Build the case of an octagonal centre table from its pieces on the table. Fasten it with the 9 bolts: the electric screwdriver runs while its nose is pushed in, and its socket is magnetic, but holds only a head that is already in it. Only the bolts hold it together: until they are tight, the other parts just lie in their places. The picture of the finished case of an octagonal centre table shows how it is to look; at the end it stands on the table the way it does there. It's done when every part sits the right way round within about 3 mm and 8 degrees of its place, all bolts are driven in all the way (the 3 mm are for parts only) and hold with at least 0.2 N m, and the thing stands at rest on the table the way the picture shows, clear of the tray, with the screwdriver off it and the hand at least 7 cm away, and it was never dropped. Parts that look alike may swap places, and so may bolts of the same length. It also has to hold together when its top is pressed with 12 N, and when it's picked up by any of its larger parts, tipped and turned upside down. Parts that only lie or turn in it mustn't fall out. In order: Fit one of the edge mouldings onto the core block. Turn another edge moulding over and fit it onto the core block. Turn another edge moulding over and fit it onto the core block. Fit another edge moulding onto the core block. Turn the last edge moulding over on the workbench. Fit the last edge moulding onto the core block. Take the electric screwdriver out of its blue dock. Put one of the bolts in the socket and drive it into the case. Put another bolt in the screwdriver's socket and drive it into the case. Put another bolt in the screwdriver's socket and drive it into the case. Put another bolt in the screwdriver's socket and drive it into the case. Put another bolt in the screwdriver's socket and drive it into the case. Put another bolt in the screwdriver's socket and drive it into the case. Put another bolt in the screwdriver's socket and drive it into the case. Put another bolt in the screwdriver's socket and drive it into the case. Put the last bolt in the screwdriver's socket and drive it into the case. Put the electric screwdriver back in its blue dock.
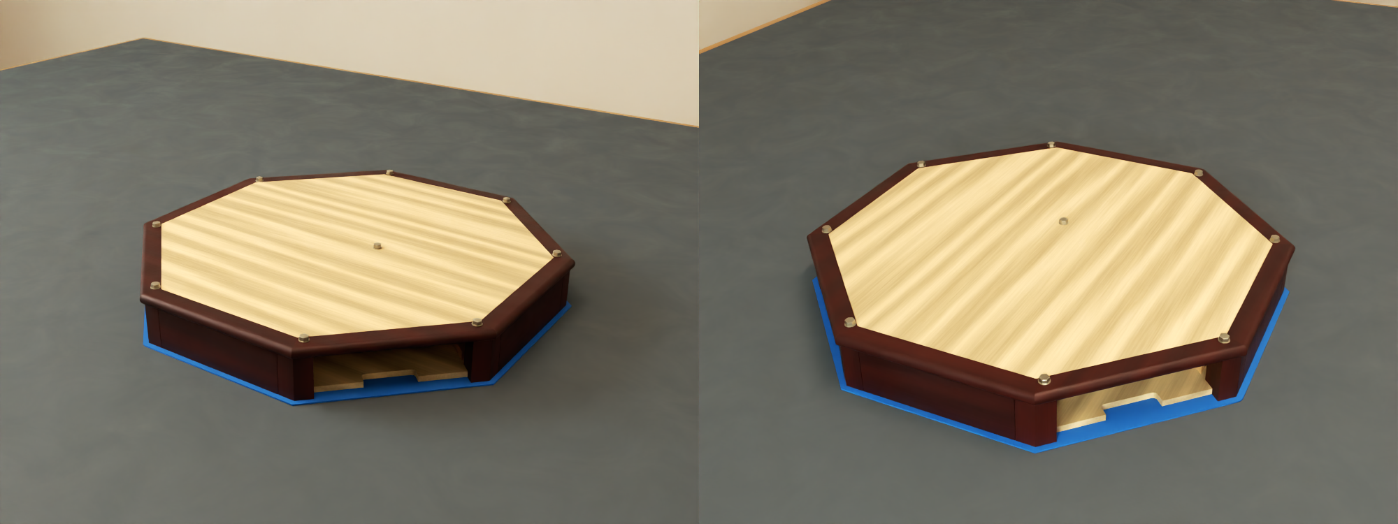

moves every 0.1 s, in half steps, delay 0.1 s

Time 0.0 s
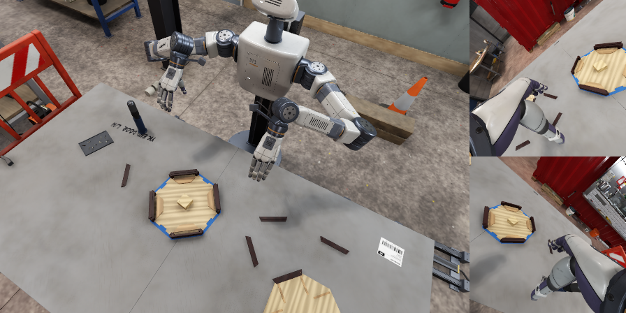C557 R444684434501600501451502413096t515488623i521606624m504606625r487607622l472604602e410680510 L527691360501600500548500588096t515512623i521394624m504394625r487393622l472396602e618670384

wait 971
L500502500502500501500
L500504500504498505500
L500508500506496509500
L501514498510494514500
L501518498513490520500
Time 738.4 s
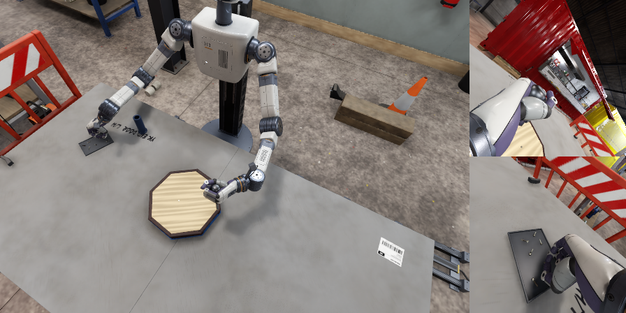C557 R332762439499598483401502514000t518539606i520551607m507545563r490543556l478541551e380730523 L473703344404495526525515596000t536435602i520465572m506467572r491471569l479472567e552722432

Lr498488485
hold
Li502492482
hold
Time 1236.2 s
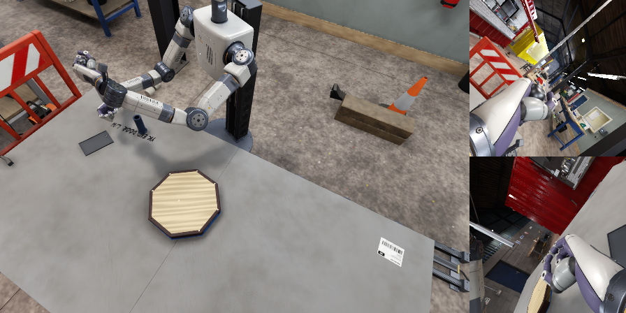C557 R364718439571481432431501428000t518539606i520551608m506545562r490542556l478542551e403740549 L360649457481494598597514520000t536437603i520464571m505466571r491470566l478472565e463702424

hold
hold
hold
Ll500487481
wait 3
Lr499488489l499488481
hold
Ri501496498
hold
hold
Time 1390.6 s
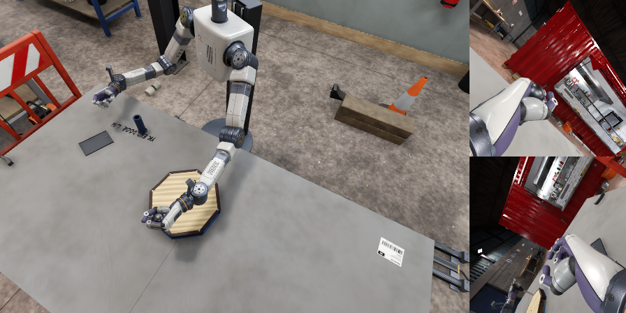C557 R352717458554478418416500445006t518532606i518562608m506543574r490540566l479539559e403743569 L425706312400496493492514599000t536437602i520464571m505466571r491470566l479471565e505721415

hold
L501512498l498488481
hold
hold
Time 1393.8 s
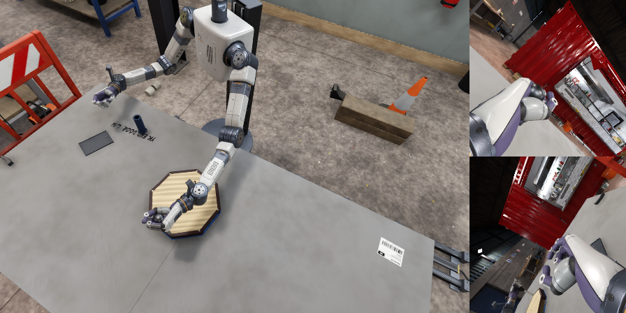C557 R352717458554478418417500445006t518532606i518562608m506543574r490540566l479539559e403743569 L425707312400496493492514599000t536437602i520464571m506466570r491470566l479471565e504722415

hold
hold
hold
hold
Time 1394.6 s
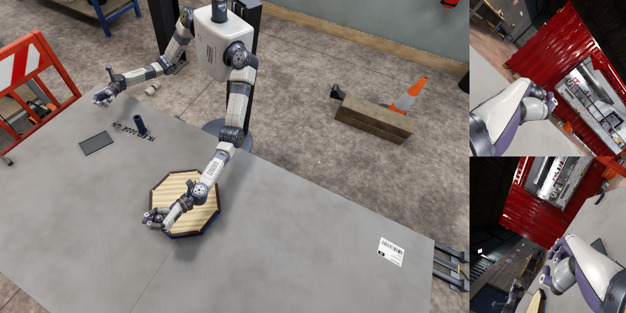C557 R352717458554478418417500445006t518532606i518562608m506543574r490540566l479539559e403743569 L425708312400496492492514599000t536437602i520464570m506466571r491470566l479471565e504722415

hold
hold
Ll498488482
hold
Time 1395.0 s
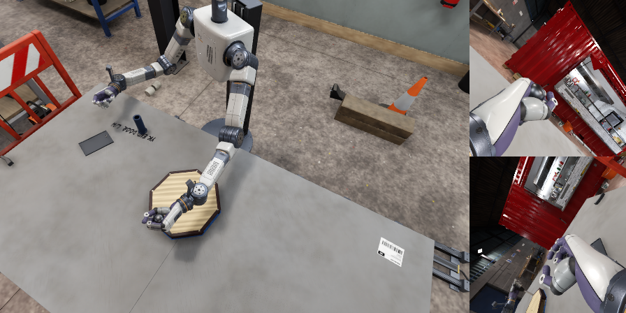C557 R352717458554478418417500445006t518532606i518562608m506543574r490540566l479539559e403743569 L425708312400496493492514599000t536437602i520464570m506466571r491470566l479471565e504722415

hold
hold
Ll499488482
hold
hold
Ll500488481
hold
Ll499488481
hold
hold
hold
hold
hold
Lr499489489
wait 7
R498504496503500502500 L500508500
R493512493515498510500 L501500498
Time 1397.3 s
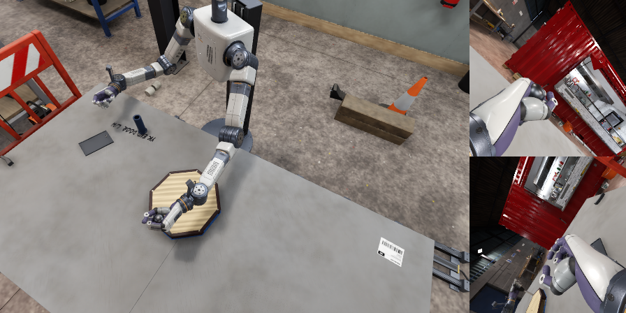C557 R352717458554479418417500445006t518532606i518562608m506543574r490540566l479539559e403743569 L425708312400496493492514599000t536437602i520464571m506466571r491470566l479471565e504722415

R488520490526498519500t500501500 L501492498
R486524488532498524500 L501484498
R486526488532498524500 L500480500
R488524490532498524500 Le509494494
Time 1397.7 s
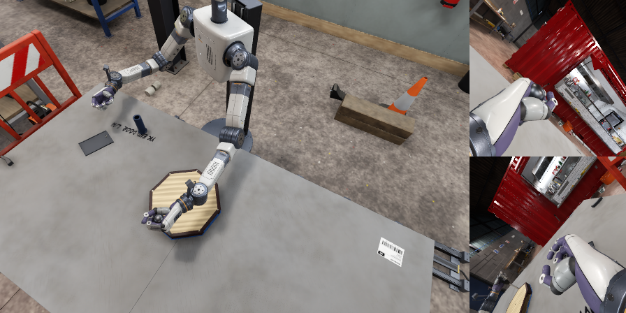C557 R350722456556500417417499444005t518533606i518562608m506543574r490540566l479539559e396738572 L425707311400496493492513599000t536437602i520464570m505466571r491470566l479471565e505722415

R489524491534500525500i500499500
R488524490534500525500e452452511
R487524487534498525500
R489524488535498523500
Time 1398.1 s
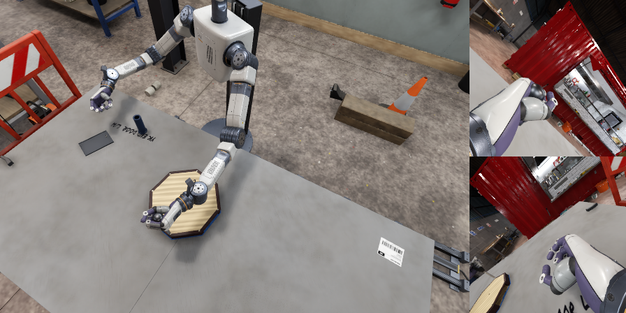C557 R347727454555527421418498443004t518533606i518561608m506543574r490540566l479539559e387730574 L425705312400495493492514599000t536437602i520464571m505466570r491470566l479471565e506721414

R492524487535498523500
R492524487532498524500
R489524488532498524500
R490526486534498525500
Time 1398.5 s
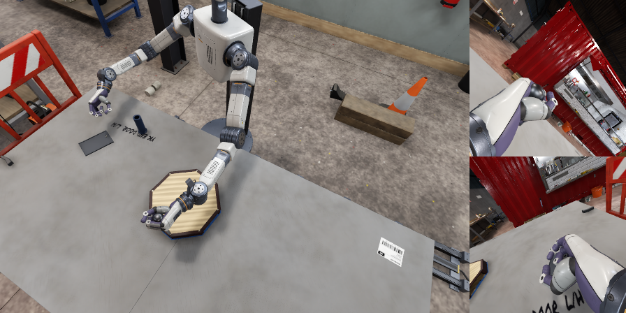C557 R345733451550553431419499441004t518533606i518561608m506543574r490540566l479539559e380722572 L425705312400495493492514599000t536437602i520464571m505466570r491470566l479471565e506721414

R490524486534500525500
R491526485534498525500
R491524485534498525500
R492524483534498525500 L500498500l499488482
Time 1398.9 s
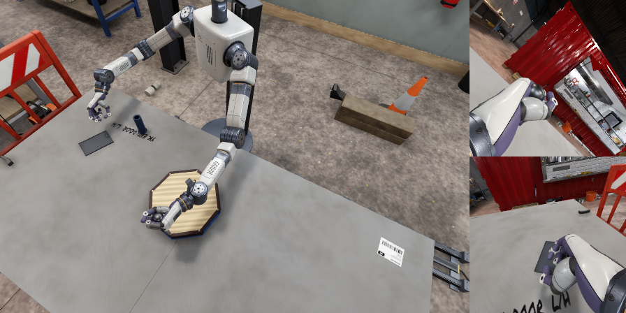C557 R343739449540574446420499440004t518533606i518561608m506543574r490540566l479539559e377717567 L425705312400495493492514599000t536437602i520464571m505466570r491470566l479471565e506721414

R492524483534500525500
R491528485534498525500
R490528486532498524500
R490530486532498524500
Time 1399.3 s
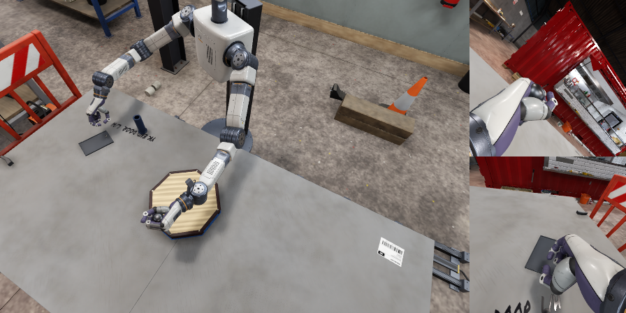C557 R340745447526590466421500439004t518533606i518561608m506543574r490540566l479539559e375712558 L425705312400495493492514599000t536437602i520464570m505466571r491470566l479471565e506721414

R491530485534498525500
R494530484534498525500
R495532485532498524500
R494542487529500521500
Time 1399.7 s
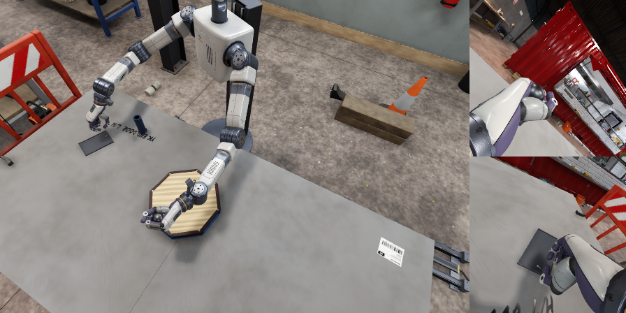C557 R338751444511599488422501438004t518533606i518561608m506543574r490540566l479539559e376708547 L425705312400495493492514599000t536437602i520464570m505466571r491470566l479471565e506721414

R493548488524500518500
R498548496e514500471
R500538500 Lr498489489
R501522503
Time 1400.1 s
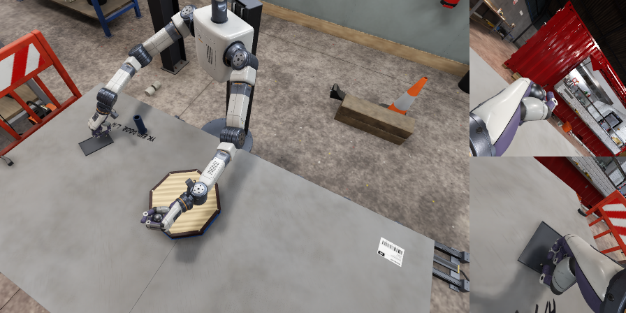C557 R337760443502600501421502438004t518533606i518561608m506543574r490540566l479539559e379707538 L425705311400495493492514599000t536437602i520464570m505466571r491470566l479471565e506721414

R502510501500500500500
Lm499489485
hold
hold
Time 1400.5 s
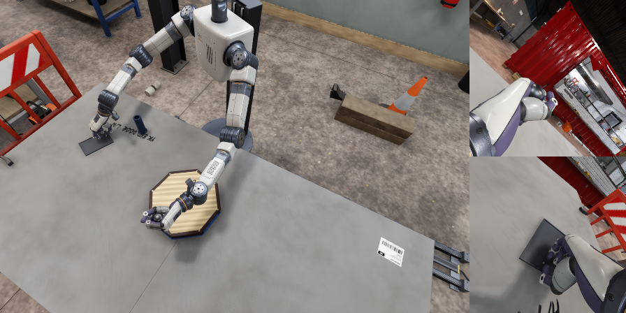C557 R337762443502600501421502438004t518533606i518561608m506543574r490540566l479539559e380707538 L425705312400495493492514599000t536437602i520464570m505466571r491470566l479471565e505721414

hold
hold
hold
hold
hold
Lm500489485
hold
Lr499488489
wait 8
R500504500 Lm500490485
R500506500 Ll499488481
hold
R500502500
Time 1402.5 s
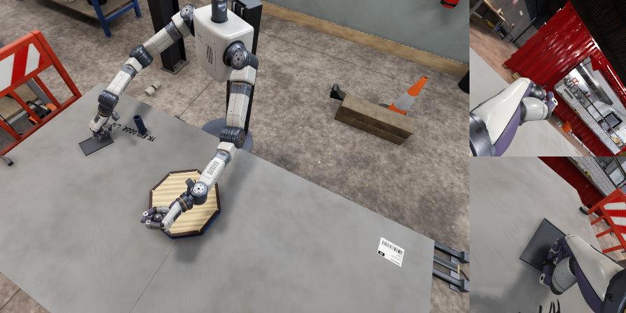C557 R337763443502600501421502438004t518533606i518561608m506543574r490540566l479539559e380708538 L425705312400495493492514599000t536437602i520464570m505466571r491470566l479471565e505721414

R498500499
R495502497
R493500496
R493500496
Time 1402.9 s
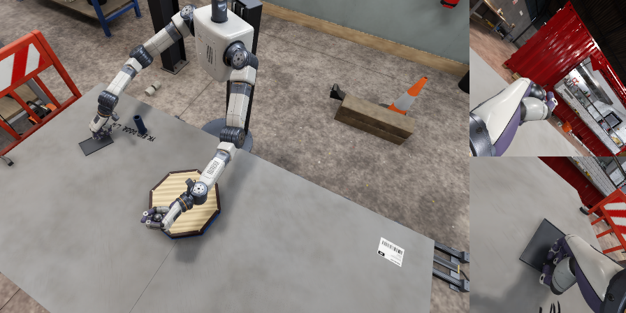C557 R336763442502600501422502438004t518533606i518561608m506543574r490540566l479539559e380708537 L425705312400495493492514599000t536437602i520464571m505466571r491470566l479471565e505721414

R493500496
R493502496
R493502496
R495500497
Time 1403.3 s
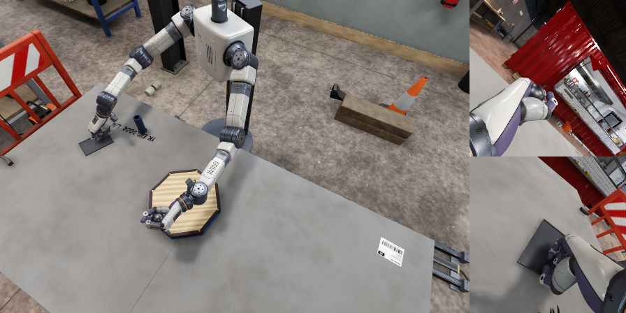C557 R335764441502600501421502438004t518533606i518561608m506543574r490540566l479539559e381707535 L425705312400495493492514599000t536437602i520464571m505466571r491470566l479471565e505721414

R495500497
R493500496
R493502496
R495500497
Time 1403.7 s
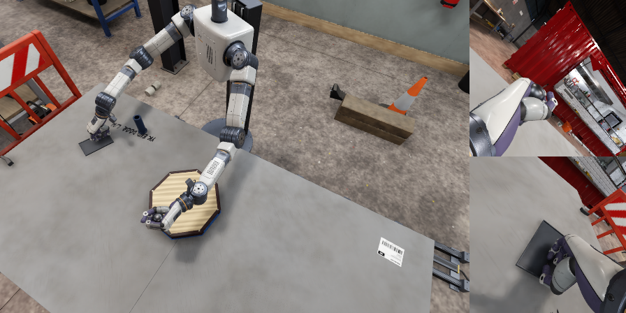C557 R334764440502600501421502438004t518533606i518561608m506543574r490540566l479539559e382706533 L425705312400495493492514599000t536437602i520464571m505466571r491470566l479471565e505721414

hold
R498500499
Ri499500500
hold
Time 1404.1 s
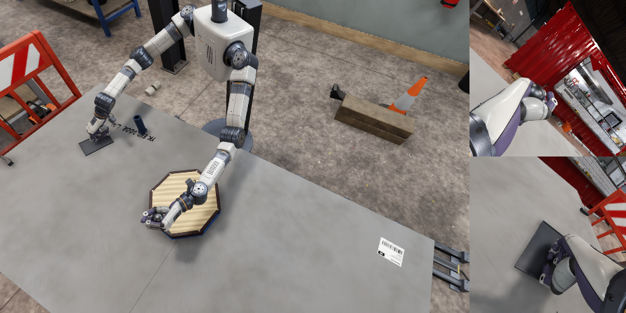C557 R333764440502600501421502438004t518533606i518561608m506543574r490540566l479539559e382706532 L425705312400495493492514599000t536437602i520464571m505466571r491470566l479471565e505721414

Re529544493
Lm501489485
Li501491487
hold
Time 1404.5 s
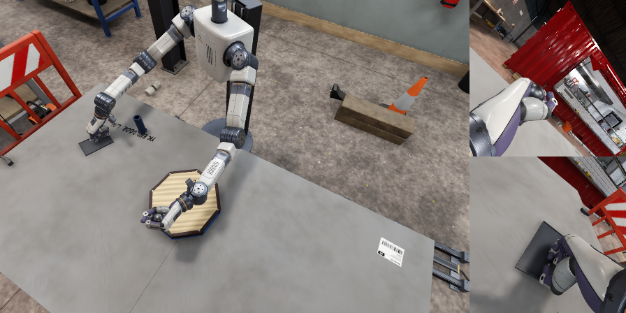C557 R333764440502600501422502438004t518533606i518561608m506543574r490540566l479539559e386711531 L425705312400495493492514599000t536437602i520464571m506466571r491470566l479471565e506721414

hold
Li501492486
Lm500490485
hold
R501492503i500499500
R502478504 Lm499489485
R502458504
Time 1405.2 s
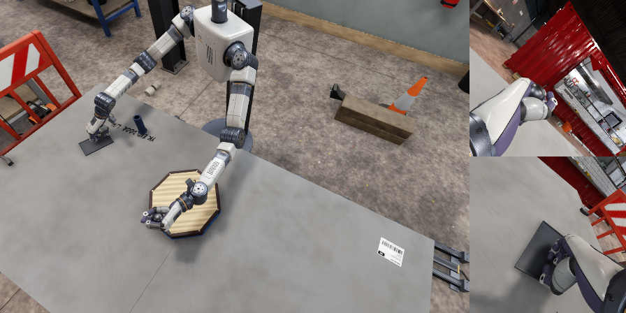C557 R333764440502600501421502438004t518533606i518561608m506543574r490540566l479539559e386711531 L425705312400495493492514599000t536436602i520464571m506466570r491470566l479471565e506721414

R502444501
R500444500
R498452499
R498470499
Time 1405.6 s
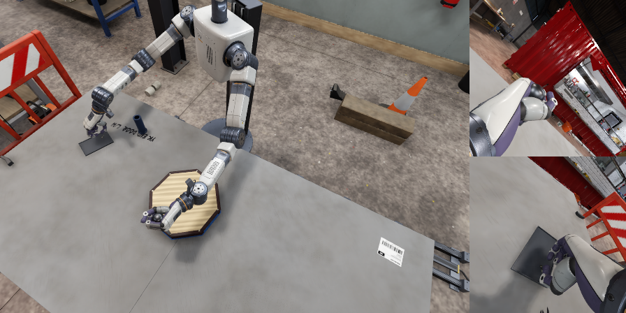C557 R334754440502600501421502438004t518533606i518560608m506543574r490540566l479539559e383709533 L425705312400495493492514599000t536436602i520464571m505466570r491470566l479471565e506721414

hold
R500496500
hold
Li502492485
hold
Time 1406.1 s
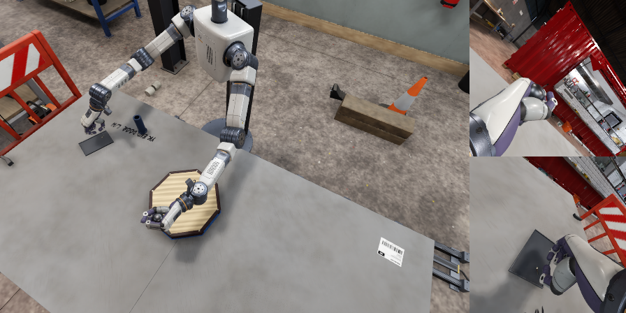C557 R333750440502600501421502438004t518533606i518560608m506543574r490540566l479539559e383708532 L425705312400495493492514599000t536437602i520464571m505466571r491470566l479471565e506721414

hold
hold
hold
hold
Li501492485m500490485
hold
hold
hold
hold
hold
Li501492486
hold
hold
hold
Ll500488482
hold
hold
hold
hold
Ll499488482
hold
hold
hold
hold
hold
Lr498489489
hold
hold
hold
hold
hold
hold
Ll498488482
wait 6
Li501491487l499488481
hold
Lr499488489
hold
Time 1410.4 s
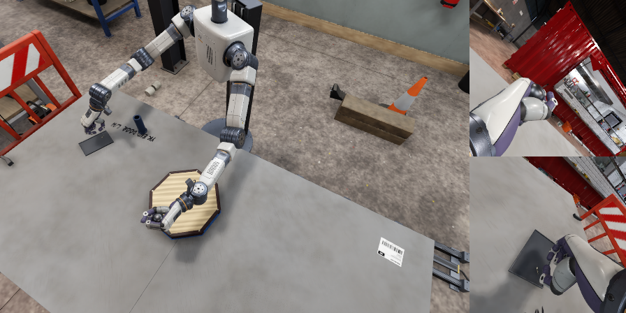C557 R333751440502600501421502438004t518533606i518560608m506543574r490540566l479539559e383708532 L425705312400495493492514599000t536437602i520464571m505466571r491470566l478472565e506721414

hold
Li501492486l500488482
hold
hold
hold
Lm501490485
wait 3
Lm500490485
Li501492485
hold
hold
Ll499488481
Lm499490485
hold
hold
R502498501 L500496500
R502490501497508501500 L500480500500502500500
R501484503496516499500 L502458501500504500500
R501490506494528498500 L502428504499510497500
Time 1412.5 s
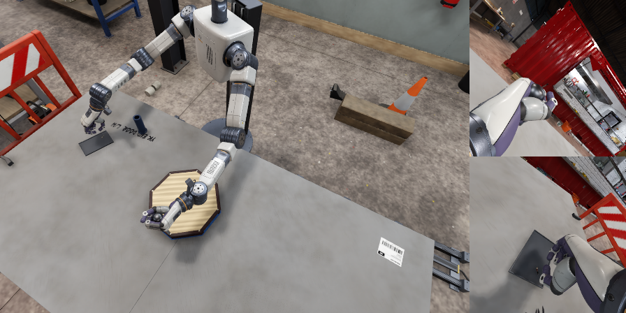C557 R333749440502600500420501441004t518533606i518560608m506543574r490540566l479539559e383708533 L425702312400494494493514599000t536437602i520464571m505466570r491470566l479471565e506721414

R500504507492536497500 L502408508499518497500e532452466
R503514507489540498500 L501392510498524499500
R501518506489540498500 L498390511501526498500
R500520507491540496500 L497392512501526498500i501492485
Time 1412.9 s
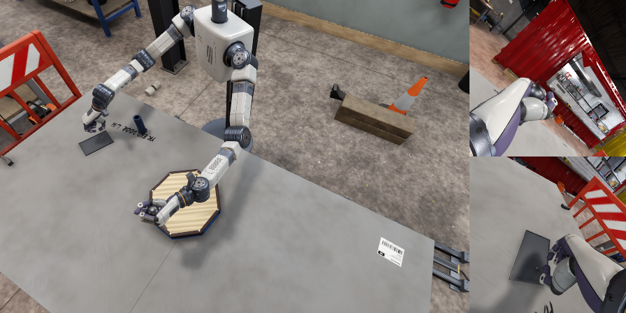C557 R334750441503600493408500462004t518533606i518560608m506543574r490540566l479539559e384710532 L425684314400494506505514599000t536437602i520464571m505466570r491470566l479471565e510713408

R500520507491540496500 L498392518499526497500
R502520508489540498500 L498404539498530499500e507448478
R502520508489540498500i500501500e511508490 L496422564498532499500
R502522508489540498500 L495454588500532500500m500490485
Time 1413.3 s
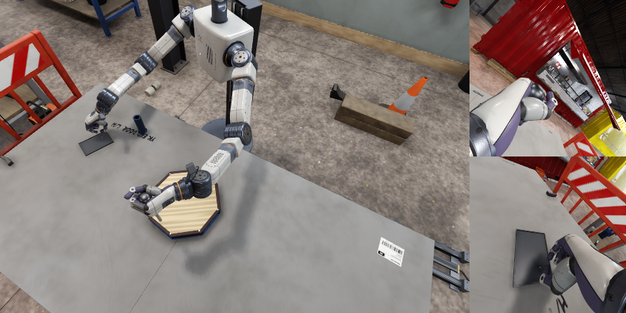C557 R334754442502599486401500488004t518533606i518560608m506543574r490540566l479539559e387713531 L424665320403495525524514596000t536437602i520464570m505466571r491470566l479471565e510701403

R503528507489538498500 L496478598500528500500
R503538507494530498500 L495496602498526499500
R501540506497518498500 L497500603498528499500
R501528503498508499500 L496498605498528499500l498488482e537526512
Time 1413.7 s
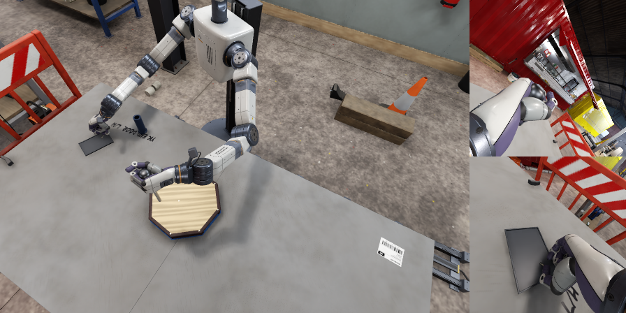C557 R334761443499598480401502512004t518533606i518561608m506543574r490540566l479539559e390715528 L423661340410495543542514590000t536437603i520465570m505466571r491470566l479471565e518704404

L494498608500528500500
L493498610500528500500
L492500607500528500500l499488482
L494500608497526501500e522520514
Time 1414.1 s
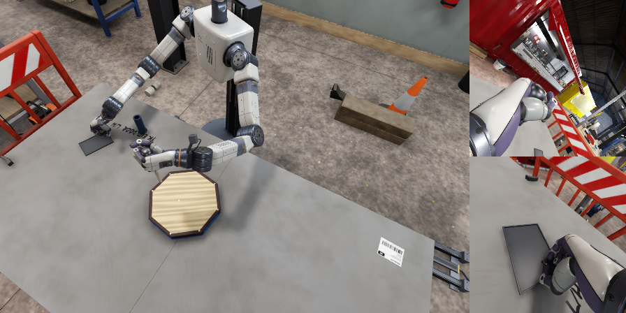C557 R334763443499598479401502514004t518533606i518561608m506543574r490540566l479539559e391716528 L422661362419494558557513581000t536437603i520465570m505466571r491470566l478471565e524709406

L493498610497526501500
L495500607498526499500i502492486
L495500599500526500500
L494502582500522500500
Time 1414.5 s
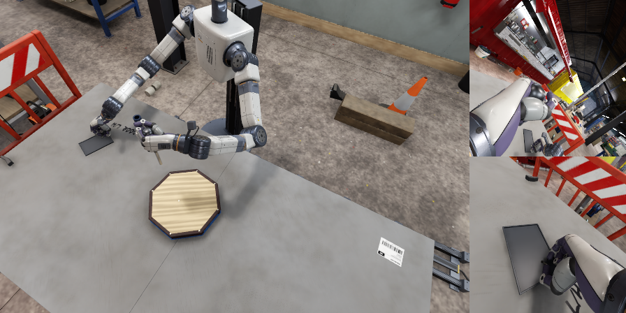C557 R334763443499598479401502514004t518533606i518561608m506543574r490540566l479539559e391716528 L421661384430494571570513570000t536437603i520465570m505466571r491470566l478471565e528713409

L495500562498516499500
L499500535m501490485r498489489e503502502
L500498514
Li501491487
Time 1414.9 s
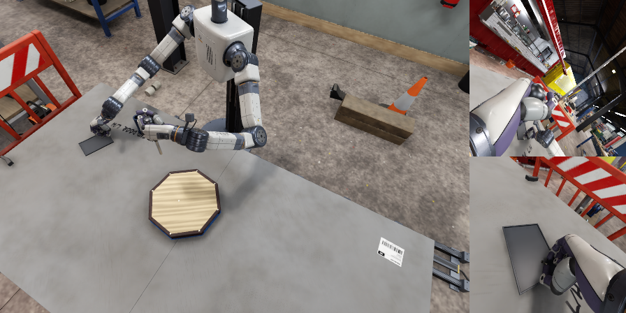C557 R334763443499598479401502514004t518533606i518561608m506543574r490540566l479539559e391716528 L421661395437494577576513563000t536437603i520465570m506466571r491470566l478471565e528716410

L500498500l500488481
L500500500497500501500
Lm500490485
hold
hold
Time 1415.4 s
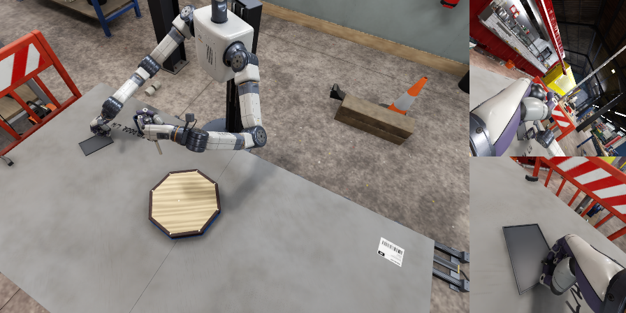C557 R334763443499598479401502514004t518533606i518561608m506543574r490540566l479539559e391716528 L421661395437495578576514563000t536437603i520464570m506466571r491470566l479471565e528716411

hold
hold
Lr499489489
Li501491487
Lm499490485
Ll499488482
hold
hold
hold
hold
hold
Lm500490485
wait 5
R500502500500502500500
R501504498500504500500 Ll498488482
R501504498
R501506498 Li501491488
hold
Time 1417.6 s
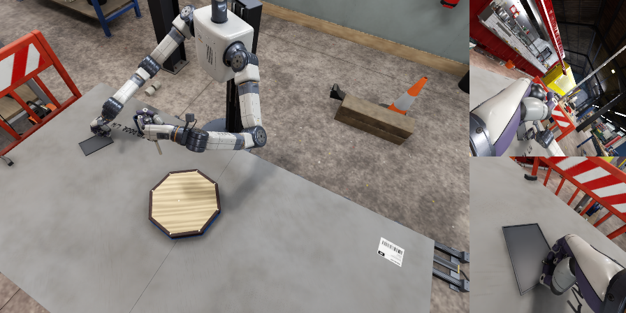C557 R334764443499598479401502515004t518533606i518561608m506543574r490540566l479539559e392715527 L421661395437494578576514563000t536437603i520464570m505466571r491470566l478471565e528716411

hold
R499504502
Ll499488482
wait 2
Lm501490485
Ri499500500
hold
Rt499505500i500495500 Ll500488481
Rt500505500 Lm500490485
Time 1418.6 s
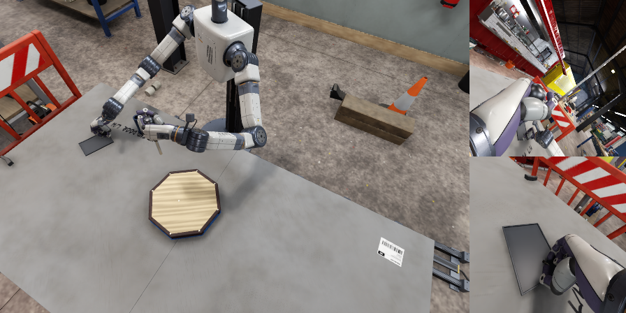C557 R334764443498598479401502515004t518533606i518561608m506543574r490540566l479539559e392715527 L421661395437494578576514563000t536437603i520464570m506466571r491470566l478471565e528716411

Rt500504500i501495500
Ri501495500
R500500500i501495500
R500496500t500501500
